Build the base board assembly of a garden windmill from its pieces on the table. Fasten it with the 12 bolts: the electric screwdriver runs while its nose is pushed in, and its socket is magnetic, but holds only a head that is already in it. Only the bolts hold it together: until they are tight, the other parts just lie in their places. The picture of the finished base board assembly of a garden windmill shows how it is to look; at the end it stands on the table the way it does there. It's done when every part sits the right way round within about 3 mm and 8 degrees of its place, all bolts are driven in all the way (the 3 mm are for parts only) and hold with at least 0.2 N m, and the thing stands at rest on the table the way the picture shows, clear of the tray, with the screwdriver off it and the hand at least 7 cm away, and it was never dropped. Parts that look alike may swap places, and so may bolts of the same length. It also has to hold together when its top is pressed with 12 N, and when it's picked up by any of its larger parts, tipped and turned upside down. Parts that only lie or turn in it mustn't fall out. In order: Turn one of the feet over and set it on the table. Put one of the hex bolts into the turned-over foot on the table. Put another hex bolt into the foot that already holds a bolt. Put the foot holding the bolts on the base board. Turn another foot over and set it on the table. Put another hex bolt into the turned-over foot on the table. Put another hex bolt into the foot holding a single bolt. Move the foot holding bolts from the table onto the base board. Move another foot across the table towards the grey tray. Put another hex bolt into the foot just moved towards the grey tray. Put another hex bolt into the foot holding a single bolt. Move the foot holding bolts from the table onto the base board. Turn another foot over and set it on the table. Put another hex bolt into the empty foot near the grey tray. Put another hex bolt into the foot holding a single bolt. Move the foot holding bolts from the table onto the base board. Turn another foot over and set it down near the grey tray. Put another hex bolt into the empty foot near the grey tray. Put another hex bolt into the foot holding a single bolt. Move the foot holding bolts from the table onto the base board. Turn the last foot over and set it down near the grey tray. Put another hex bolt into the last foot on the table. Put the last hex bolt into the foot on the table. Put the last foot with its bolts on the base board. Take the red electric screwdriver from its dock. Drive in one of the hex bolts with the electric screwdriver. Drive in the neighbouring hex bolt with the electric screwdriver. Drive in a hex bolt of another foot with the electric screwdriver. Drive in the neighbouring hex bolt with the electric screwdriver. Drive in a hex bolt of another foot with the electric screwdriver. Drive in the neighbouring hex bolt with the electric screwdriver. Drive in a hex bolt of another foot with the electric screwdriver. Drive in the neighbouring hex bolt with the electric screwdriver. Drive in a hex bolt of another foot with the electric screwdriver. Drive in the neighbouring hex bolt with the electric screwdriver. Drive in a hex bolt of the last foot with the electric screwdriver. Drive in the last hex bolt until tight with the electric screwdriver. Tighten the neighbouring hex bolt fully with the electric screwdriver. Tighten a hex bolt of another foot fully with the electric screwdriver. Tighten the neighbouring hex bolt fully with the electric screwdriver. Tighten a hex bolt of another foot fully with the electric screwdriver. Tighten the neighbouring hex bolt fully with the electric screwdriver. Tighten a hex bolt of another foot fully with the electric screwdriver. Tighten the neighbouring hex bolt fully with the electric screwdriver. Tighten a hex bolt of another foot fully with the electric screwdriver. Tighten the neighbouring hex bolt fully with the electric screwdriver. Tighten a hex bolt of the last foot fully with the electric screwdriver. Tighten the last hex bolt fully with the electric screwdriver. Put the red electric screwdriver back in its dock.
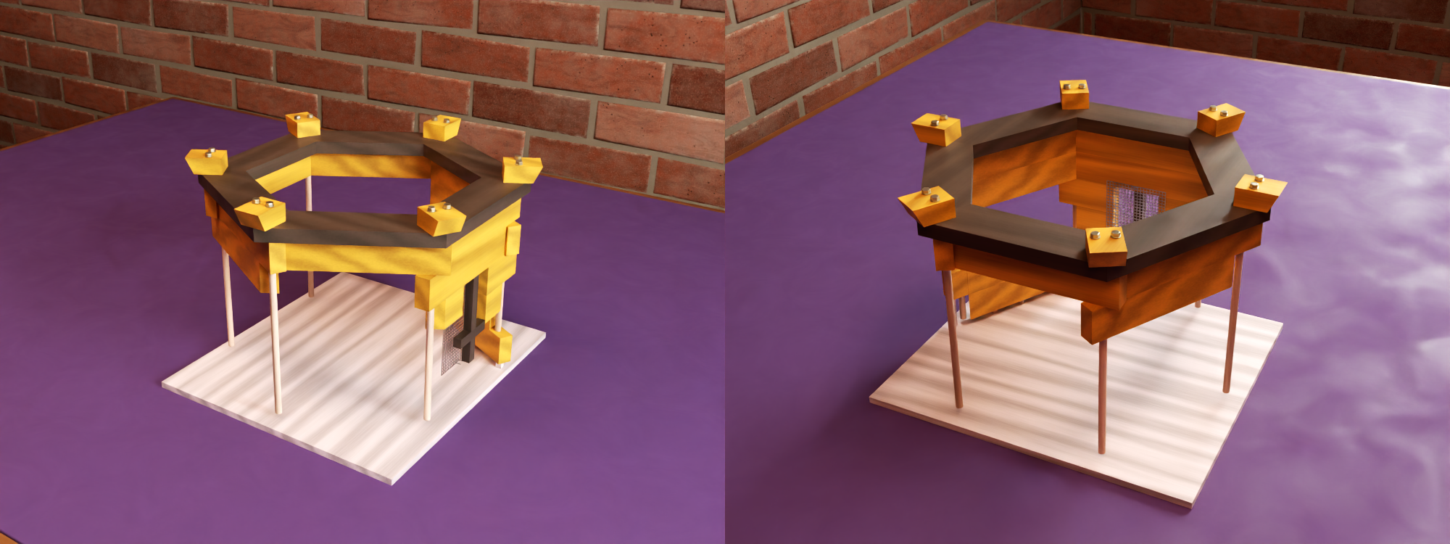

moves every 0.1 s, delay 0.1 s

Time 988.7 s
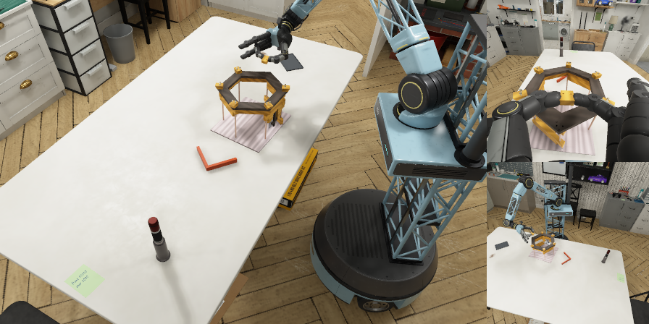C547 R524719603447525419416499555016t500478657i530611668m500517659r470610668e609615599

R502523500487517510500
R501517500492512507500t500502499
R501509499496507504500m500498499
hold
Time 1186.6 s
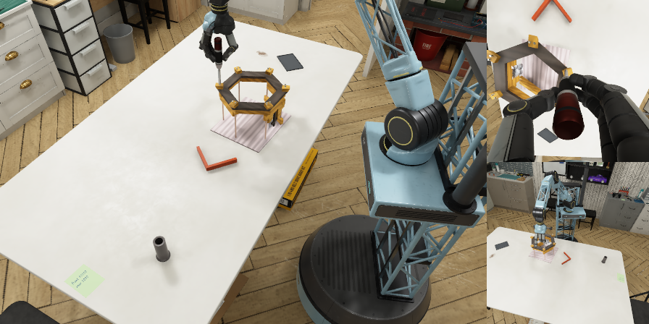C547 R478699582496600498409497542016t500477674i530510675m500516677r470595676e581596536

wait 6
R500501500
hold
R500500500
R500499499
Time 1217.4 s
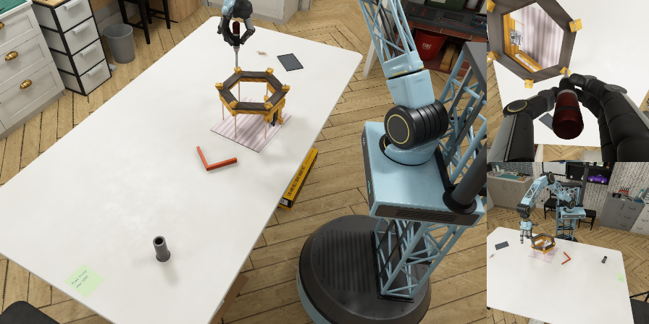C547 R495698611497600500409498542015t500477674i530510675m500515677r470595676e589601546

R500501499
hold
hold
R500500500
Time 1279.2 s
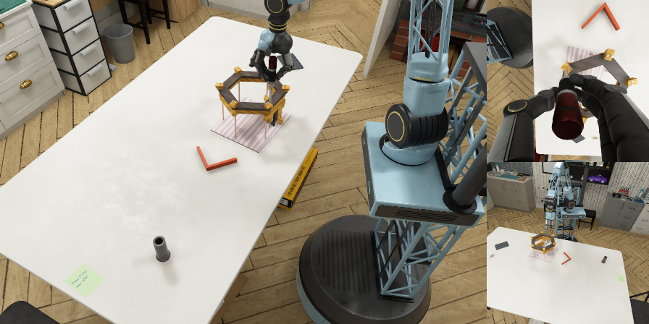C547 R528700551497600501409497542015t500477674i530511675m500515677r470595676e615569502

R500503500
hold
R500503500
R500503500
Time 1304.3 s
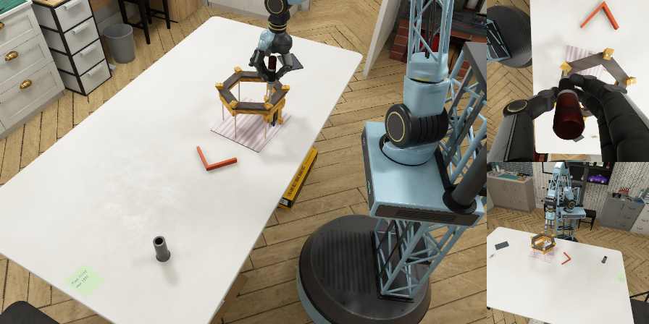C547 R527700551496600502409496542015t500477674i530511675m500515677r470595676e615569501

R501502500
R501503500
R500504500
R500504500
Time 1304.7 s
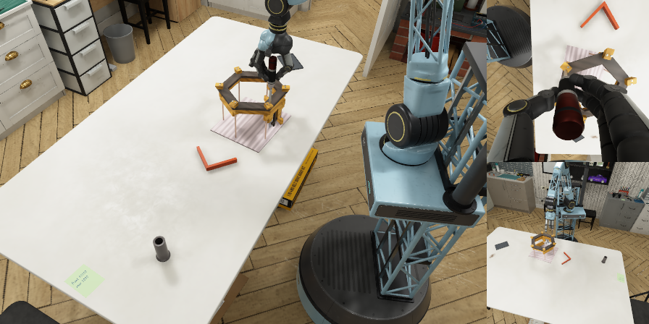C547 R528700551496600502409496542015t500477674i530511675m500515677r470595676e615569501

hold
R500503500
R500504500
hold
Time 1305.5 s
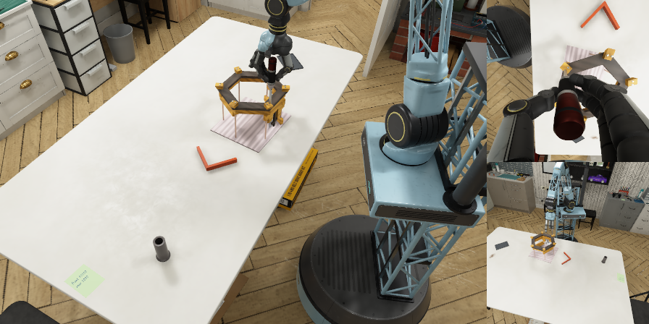C547 R528701551496600501409496542015t500477674i530511675m500515677r470595676e614569501

hold
hold
R500503500
hold
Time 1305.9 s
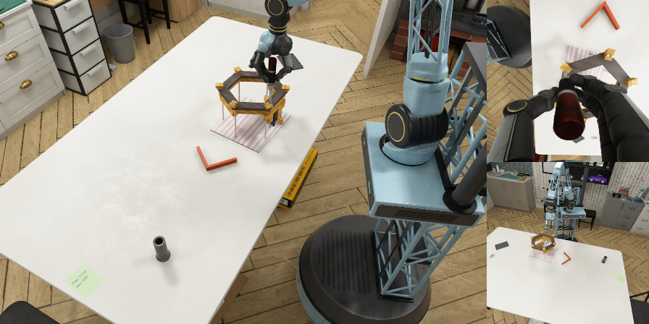C547 R528701551496600501409496542015t500477674i530511675m500515677r470595676e614569501

R500503500
R500503500
Rt500519493
R500503500
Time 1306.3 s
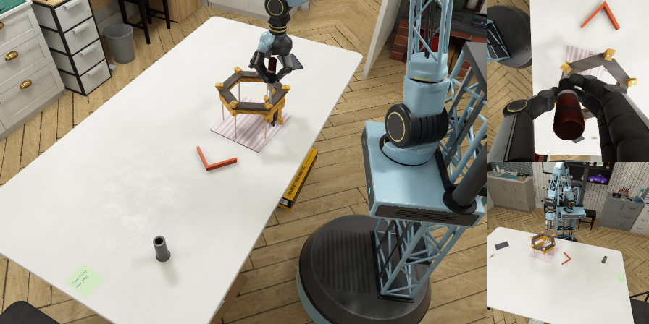C547 R527702551496600501409496541015t500477674i530511675m500515677r470595676e614569502

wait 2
R500503500
R500504500
hold
R500503500
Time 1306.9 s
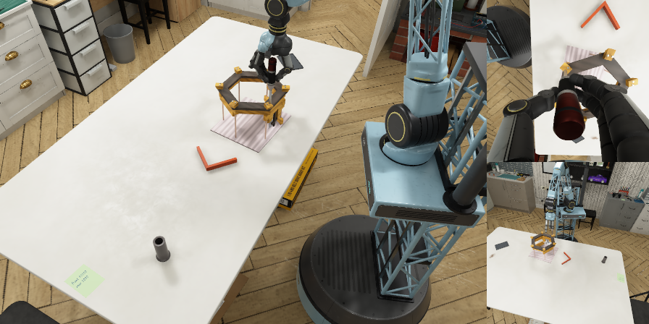C547 R527702551496600501409496541015t500477674i530511675m500515677r470595676e614569502

hold
hold
hold
hold
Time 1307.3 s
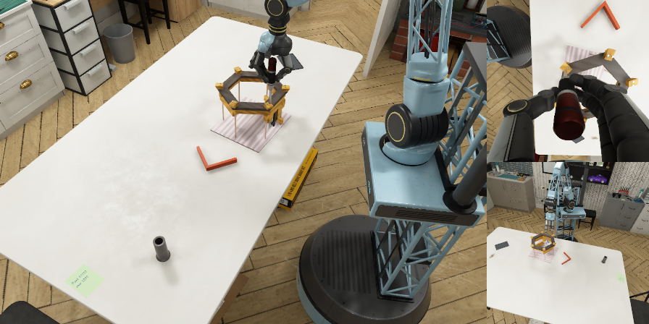C547 R527702551496600501409496541015t500477674i530511675m500515677r470595676e614569502

hold
hold
R501504500
hold
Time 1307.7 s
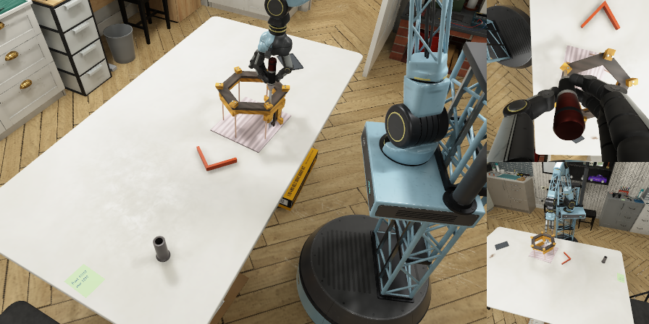C547 R527702551496600501409496541015t500477674i530511675m500515677r470595676e614569502

hold
R500503500
hold
hold
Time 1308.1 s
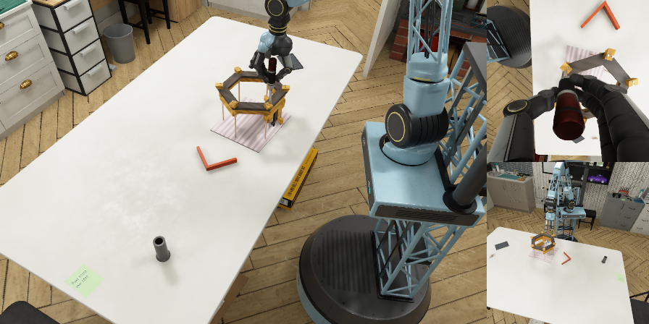C547 R528702551496600501409496542015t500477674i530511675m500515677r470595676e614569502

hold
hold
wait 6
R501499500e502500502
R501493500
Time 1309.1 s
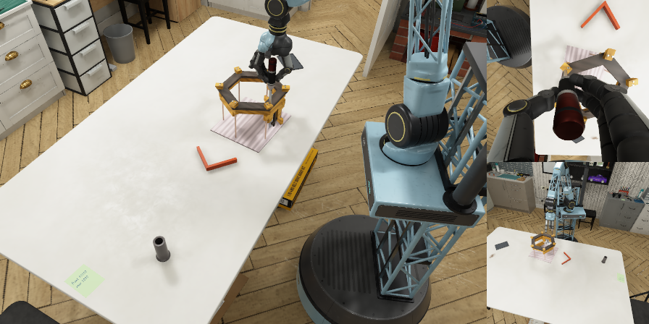C547 R528702551496600501409496542015t500477674i530511675m500515677r470595676e614569502

R504487504t500519492
R507481510
R514481521t500520492
R520487533
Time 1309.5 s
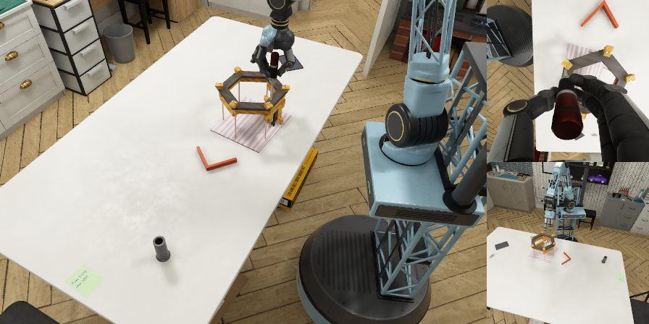C547 R530696554496600502409495541015t500476675i530511675m500515677r470595676e616568499

R524495539
R526500539
R523503533
R518503527
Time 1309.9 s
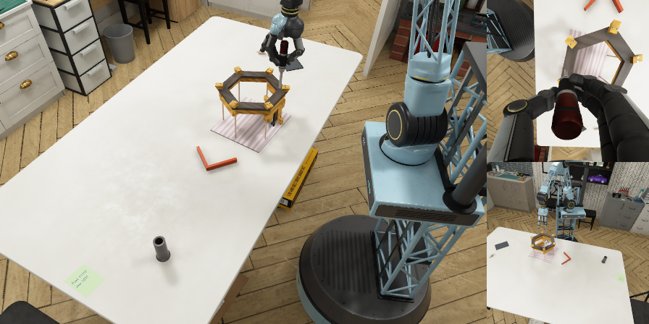C547 R540694569496600501409496542015t500476675i530511675m500515677r470595676e619568502

R512505519e505504512
R508506511
R504505505
hold
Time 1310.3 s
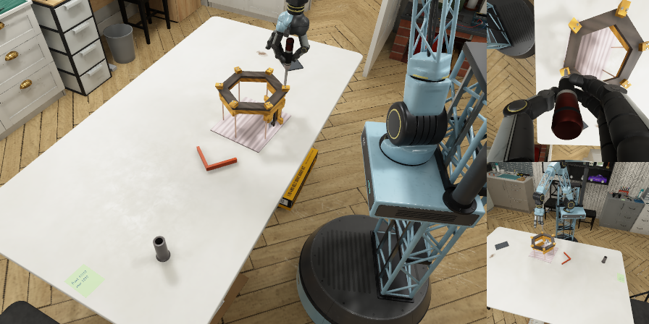C547 R545697577496600501409496542015t500476675i530511675m500515677r470595676e621570506

hold
Rm500481491
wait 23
Ri500488495
R500501500
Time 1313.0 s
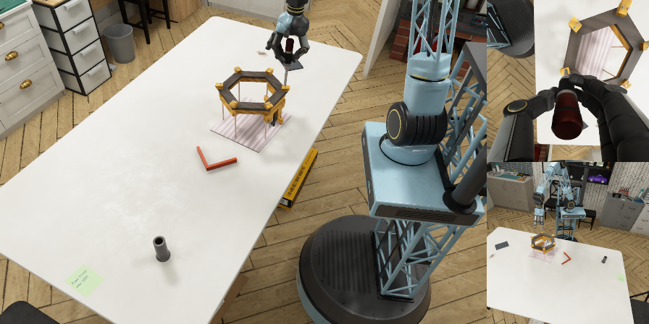C547 R545697576496600502409496542015t500476675i530511675m500515677r470595676e621570507

R500503501500500499500
R500503501
R501502500500500499500
R501501500
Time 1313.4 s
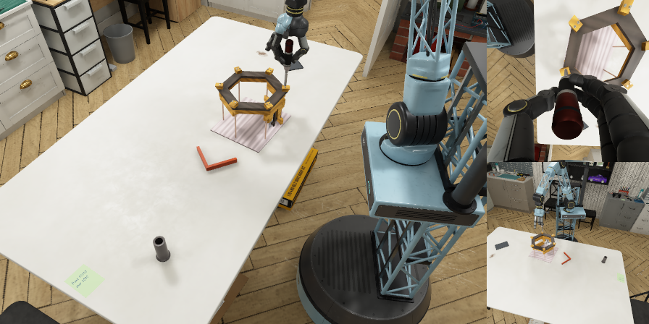C547 R545699577497600502409497541015t500476675i530511675m500515677r470595676e620571508

R501501500
R500502500
R500502500
R500502500
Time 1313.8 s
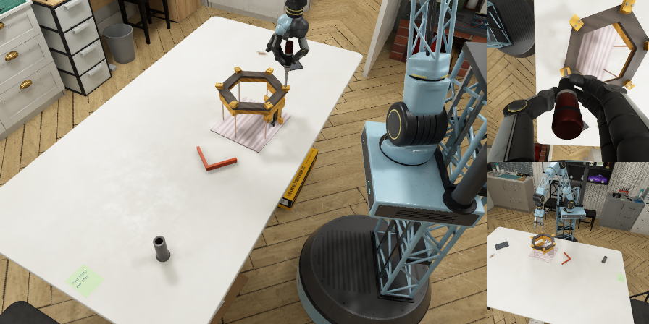C547 R545700577497600502409497541015t500476675i530511675m500515677r470595676e620571509

R500502500
R501503500m500481492
R500504500
hold
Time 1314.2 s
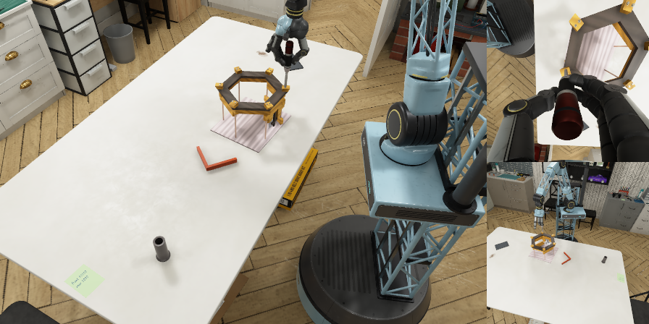C547 R545700577497600502409497541015t500476674i530511675m500515677r470595676e620571509

R500503500
hold
R500503499
R500503499
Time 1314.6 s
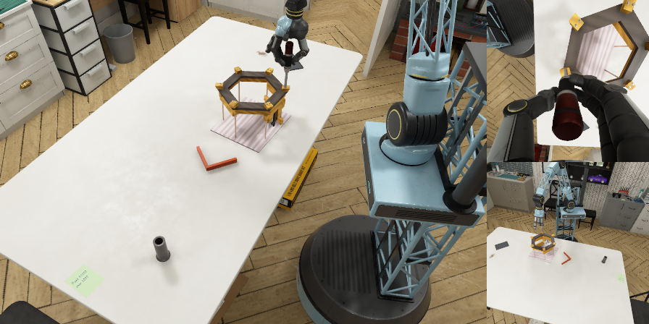C547 R545701577497600502409497542015t500476674i530511675m500515677r470595676e620571510

R500503500
hold
R500503500
hold
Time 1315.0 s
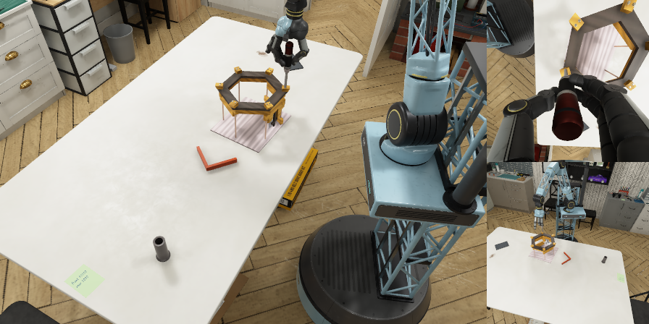C547 R545701577497600502409497542015t500476674i530511675m500515677r470595676e620571510

hold
hold
hold
hold
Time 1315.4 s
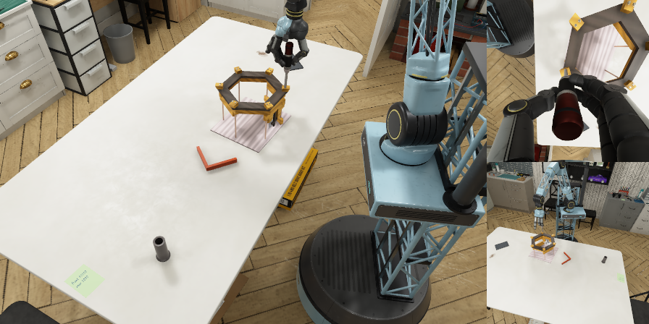C547 R545701577497600502409497542015t500476674i530511675m500515677r470595676e620571510

hold
hold
R500503500
hold
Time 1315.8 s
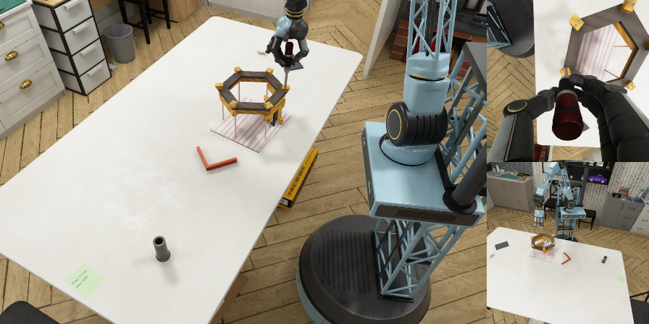C547 R545701577497600502409497542015t500476674i530511675m500515677r470595676e620571510

hold
hold
R500503500
hold
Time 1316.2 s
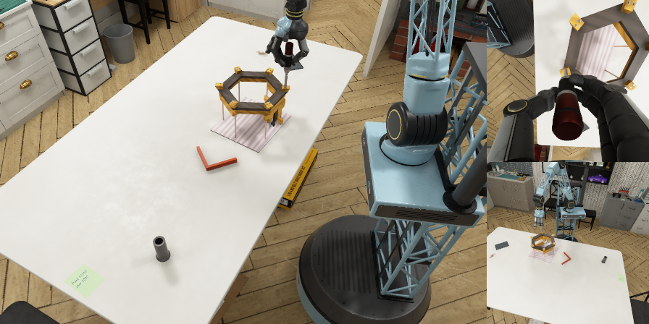C547 R545701577497600502409497542015t500476674i530511675m500515677r470595676e620571510

R500503500
hold
R500503500
hold
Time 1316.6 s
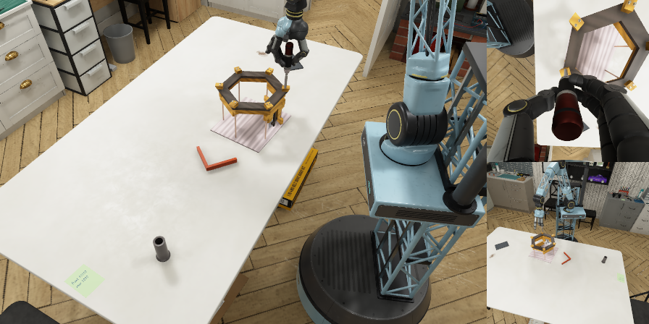C547 R545701577497600502409497541015t500477674i530510675m500515677r470595676e620571510

R500503500
hold
hold
hold
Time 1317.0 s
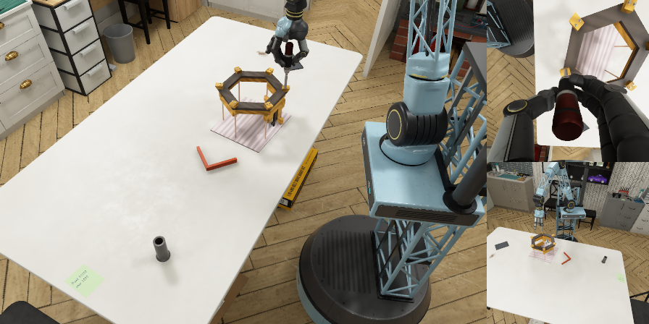C547 R545702577497600502409497541015t500476674i530511675m500515677r470595676e620571510

hold
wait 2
R500503500
hold
hold
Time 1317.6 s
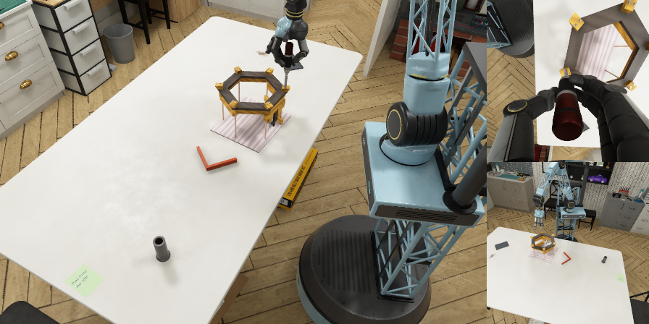C547 R545702577497600502409497542015t500476674i530511675m500515677r470595676e620571510

hold
hold
hold
hold
hold
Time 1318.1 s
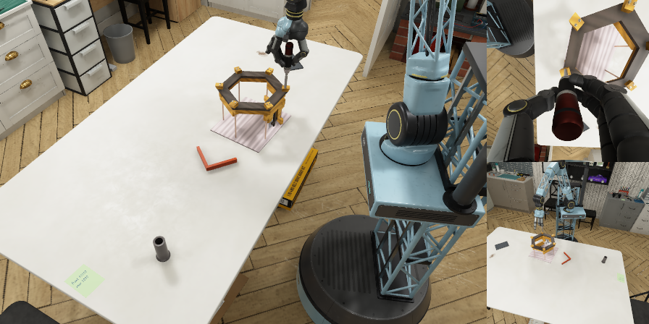C547 R545702577497600502409497542015t500476674i530511675m500515677r470595676e620571510

hold
hold
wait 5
R500501500
R500497500
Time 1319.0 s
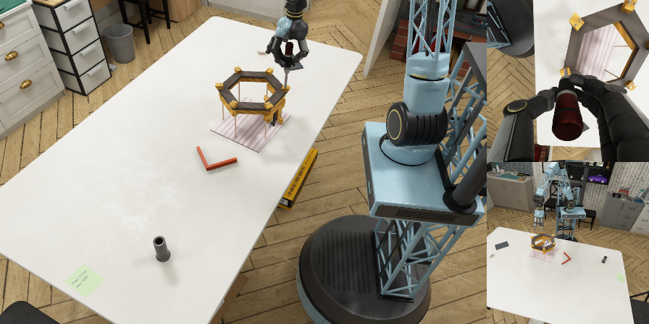C547 R545702577497600502409497542015t500476674i530511675m500515677r470595676e620571510

R500492500
R499488501
R500486505
R501491509501500500500
